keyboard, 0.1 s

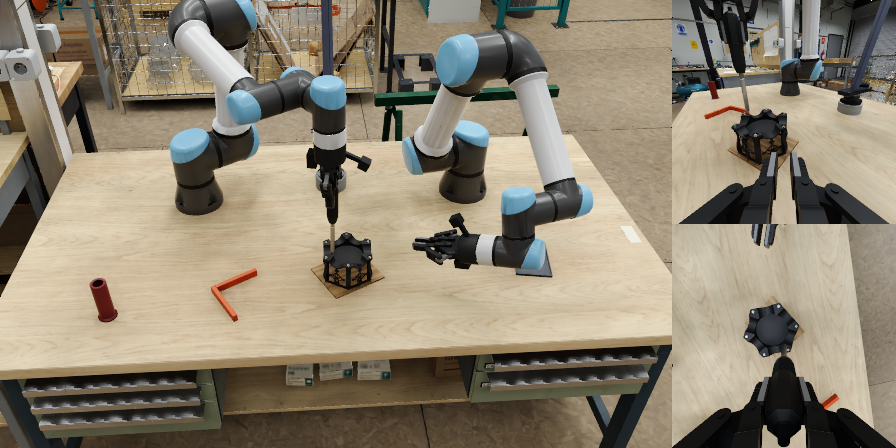R -19 884 1263, 1 100 1, -19 1 -98, 28. L 216 1036 1257, -87 24 43, 45 2 89, 13. Camera 1168, -1 61 79, 100 1 0

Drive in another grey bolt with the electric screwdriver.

R> a1 s2 x14
